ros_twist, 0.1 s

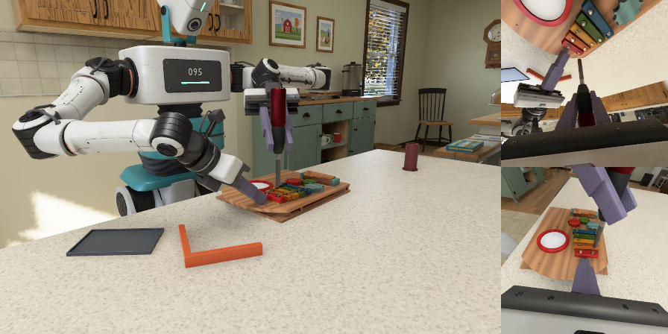R 526 -85 40, 2 77 -64, 100 -2 1, 0. L 560 -56 163, 66 -47 -59, 58 81 0, 29. Base. Camera 1026 -543 283, -73 63 -25, 66 75 -2

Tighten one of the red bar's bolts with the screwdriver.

right_twist: {linear: {x: 0.000, y: 0.000, z: 0.000}, angular: {x: 0.00, y: 0.00, z: 0.00}}
right_gripper: {position: 0.004}
left_twist: {linear: {x: 0.000, y: 0.000, z: 0.000}, angular: {x: 0.00, y: 0.00, z: 0.00}}
left_gripper: {position: 0.000}
cmd_vel: {linear: {x: 0.000, y: 0.000}, angular: {z: 0.00}}
